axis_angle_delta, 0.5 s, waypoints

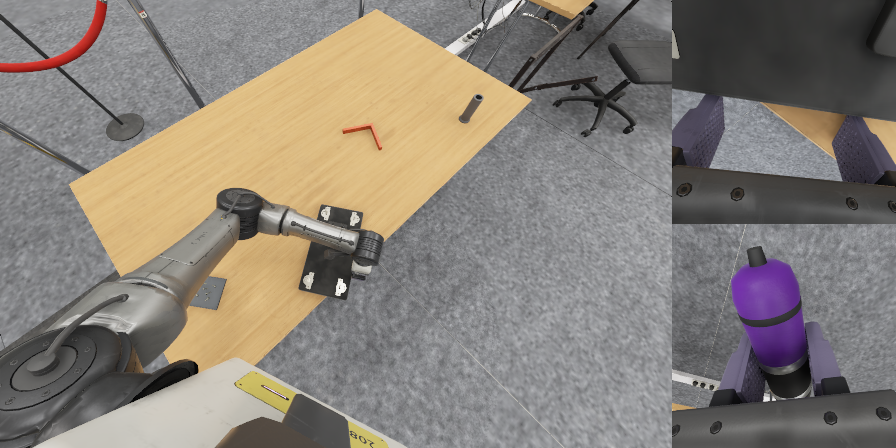R 165 -652 996, 0 0 -100, -98 -21 0, 36. L 384 9 776, 0 1 -100, 98 19 0, 94. Base. Head 23 68. Camera 212 22 1506, 34 14 -93, 39 -92 0

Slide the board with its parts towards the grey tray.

right position: 0.0 0.1 0.1; rotation: 0.94 0.34 0.04 0.1; gripper: 0.0
left position: -1.7 4.8 -0.1; rotation: -0.02 -0.01 -1.00 5.8
base: 0.0 0.0 0.0
